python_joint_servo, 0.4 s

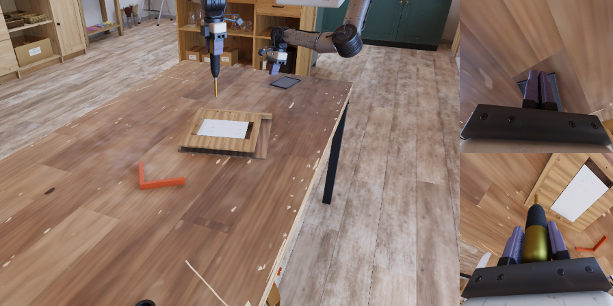R joints 78 33 -81 76 -100 90 77, 627 -219 276, 0 1 -100, 57 82 1, 36. L joints 53 3 -108 113 39 -86 74, 228 -95 82, 12 -11 -99, -68 -73 0, 2. Torso joints 419. Base. Camera 1885 348 650, -80 -32 -51, -37 93 0
right.servo_j([1.362, 0.581, -1.406, 1.322, -1.744, 1.576, 1.337])
right.gripper.move(0.036)
left.servo_j([0.918, 0.055, -1.890, 1.969, 0.682, -1.507, 1.293])
left.gripper.move(0.002)
torso.move(0.419)
base.move(0.000, 0.000, 0.000)

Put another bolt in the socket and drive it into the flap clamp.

right.servo_j([1.362, 0.583, -1.405, 1.327, -1.743, 1.578, 1.340])
right.gripper.move(0.000)
left.servo_j([0.917, 0.056, -1.891, 1.970, 0.682, -1.507, 1.293])
left.gripper.move(0.004)
base.move(0.107, -0.003, -0.002)
